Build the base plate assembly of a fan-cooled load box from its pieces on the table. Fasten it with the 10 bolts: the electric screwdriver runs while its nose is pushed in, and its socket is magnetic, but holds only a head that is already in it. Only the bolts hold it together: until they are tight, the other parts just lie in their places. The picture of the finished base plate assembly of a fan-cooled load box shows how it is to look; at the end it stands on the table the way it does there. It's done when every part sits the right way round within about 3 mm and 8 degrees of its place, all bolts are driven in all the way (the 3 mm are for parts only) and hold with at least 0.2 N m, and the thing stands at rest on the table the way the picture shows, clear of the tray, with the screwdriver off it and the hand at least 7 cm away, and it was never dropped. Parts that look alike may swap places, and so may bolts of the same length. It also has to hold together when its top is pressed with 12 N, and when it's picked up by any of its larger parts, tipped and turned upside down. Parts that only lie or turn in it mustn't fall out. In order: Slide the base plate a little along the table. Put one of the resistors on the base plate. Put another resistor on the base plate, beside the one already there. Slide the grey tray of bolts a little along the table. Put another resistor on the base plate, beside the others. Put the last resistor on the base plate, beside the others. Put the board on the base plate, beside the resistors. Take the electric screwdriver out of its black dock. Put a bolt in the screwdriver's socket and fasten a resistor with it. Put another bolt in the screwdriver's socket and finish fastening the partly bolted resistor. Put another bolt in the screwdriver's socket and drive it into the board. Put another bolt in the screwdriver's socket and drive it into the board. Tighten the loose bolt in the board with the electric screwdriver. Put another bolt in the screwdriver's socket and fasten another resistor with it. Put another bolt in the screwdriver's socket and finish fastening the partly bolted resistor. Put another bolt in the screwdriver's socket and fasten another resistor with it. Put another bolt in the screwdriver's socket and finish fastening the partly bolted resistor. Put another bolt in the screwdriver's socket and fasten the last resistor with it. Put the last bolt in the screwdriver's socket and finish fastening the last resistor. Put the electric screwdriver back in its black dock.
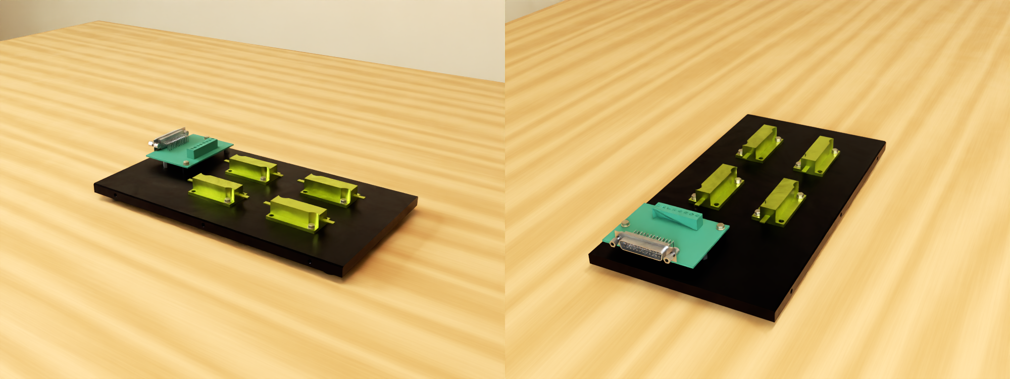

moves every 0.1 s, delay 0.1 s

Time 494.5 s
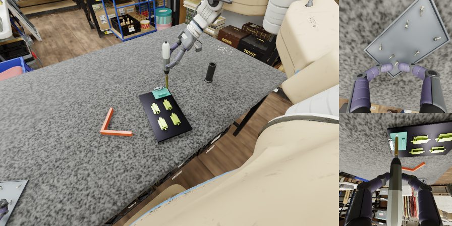C552 R498587386436575484524500403020t500482646i500518646e568525344 L372632251499600502556499583009t500513630i500488630e372532205 E463552

R500494500
hold
hold
L500499499
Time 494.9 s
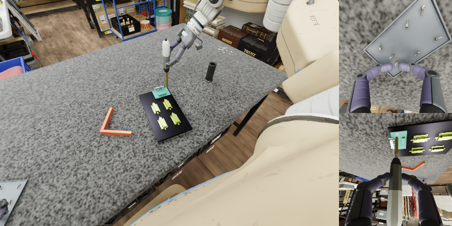C552 R499586386436575484523499403020t500482646i500518646e568524344 L372632250499600501556500583009t500513630i500488630e372532204 E463552

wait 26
L500500499
L501501499
L501502499
L500503499
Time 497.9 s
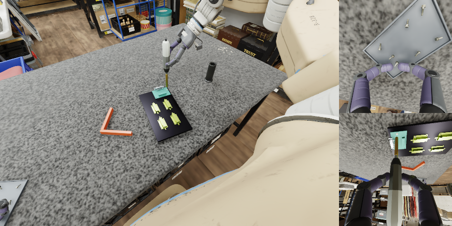C552 R499586386436575484524499403020t500482646i500518646e568524344 L373633250499600501556500583009t500513630i500488630e372532205 E463552

L499503499
L500502498
L501499499i500499501
Lt500501501
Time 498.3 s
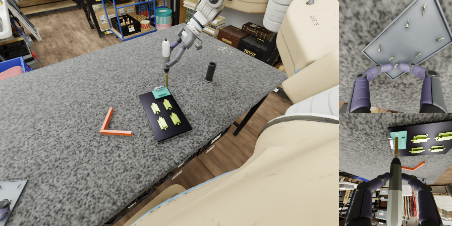C552 R499586386436575484523499403020t500482646i500518646e567524344 L372634251498600502556500583008t500513629i500488630e371533205 E463552

L500499499
L500499498i500499501
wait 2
Lt500498501i500502501
Lt500495500i500505500
hold
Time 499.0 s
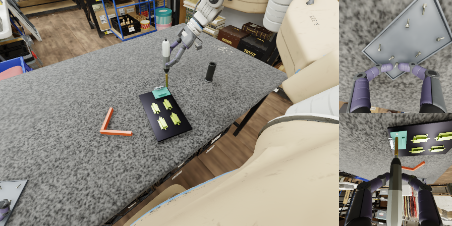C552 R499586386436575484524499403020t500482646i500518646e567524344 L372634250499600501556500583009t500513630i500487631e372532205 E463552

Lt500496500i500505500
Lt500497500i500505500
Rt500533482 Lt500497500
L500500499t500500499i500503498
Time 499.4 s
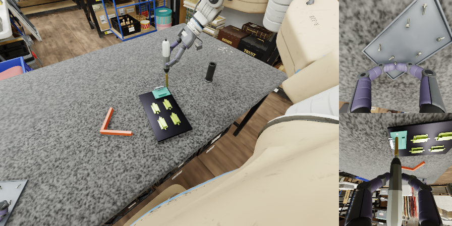C552 R499586386436575484524499403020t500482646i500518646e567524344 L372634250499600501556500583000t500508630i500493630e372532205 E463552

Lt500499498i500504497
Lt500497498i500505497
hold
Lt500496498i500506497
Lt500495498i500507497e499509498
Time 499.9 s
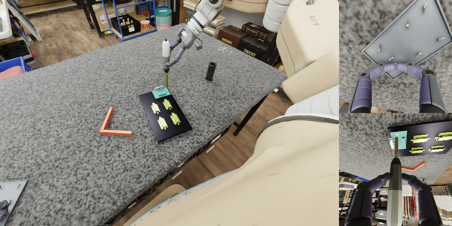C552 R499586386436575484524499403020t500482646i500518646e567524344 L372634250499600501556500583000t500508629i500494630e372533205 E463552

Lt500495497i500508496
Ri500455469 Li500509495
Lt500494497
Lt500493496i500510494
